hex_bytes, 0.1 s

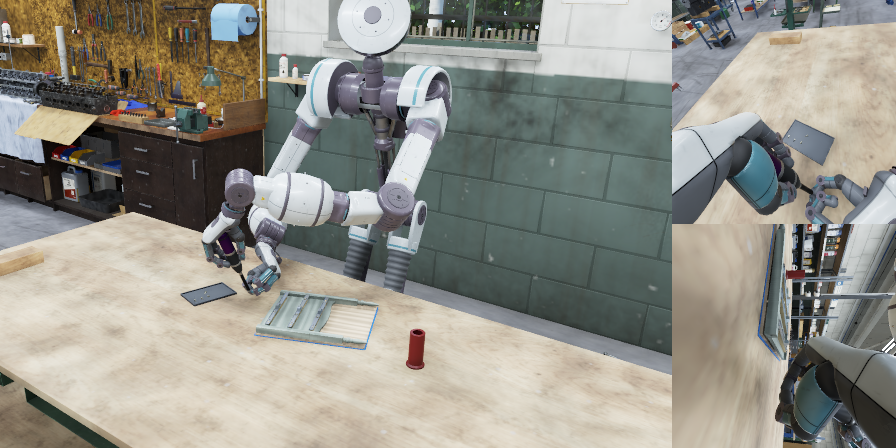R -246 811 1669, -58 53 -61, 64 -17 -75, 0, tips 25 50 133, 28 65 135, 9 55 87. L -289 686 1637, 32 91 26, 94 -34 5, 23, tips 21 -30 153, 35 -72 154, 8 -74 154. Base. Camera 1608, 1 33 94, 100 -3 0

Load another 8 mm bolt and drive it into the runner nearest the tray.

800800800800800800FFF7FF80D8008008008008008007E97F67FD80080C7FB8E9EE4800800800800800800800800800800800800
